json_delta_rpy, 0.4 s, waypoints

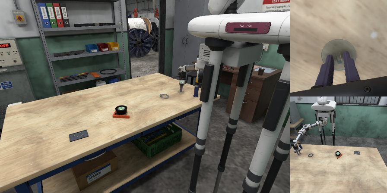R 782 -379 20, 0 0 -100, 73 -68 0, 20. Base. Camera -299 784 678, 75 -50 -42, -56 -83 -2

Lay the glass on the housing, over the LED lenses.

{"arm": {"position": {"x": 0.0, "y": 0.0, "z": -2.1}, "grip": 0.00}, "base": {"forward": 0.0, "left": 0.2, "turn_left": 0.0}}
